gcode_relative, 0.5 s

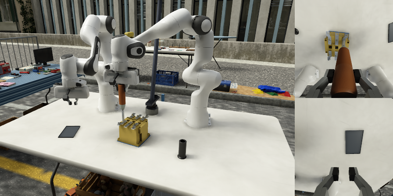R 481 -331 216, 0 0 -100, 34 -94 0, 20. L 441 -17 328, 0 0 -100, 0 -100 0, 37. Camera 1435 523 689, -87 -34 -35, -36 93 0

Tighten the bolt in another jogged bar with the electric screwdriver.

T2 G91 G1 X-0.2 Y0.0 Z-1.1 A0.0 B0.0 C0.0 S0.0
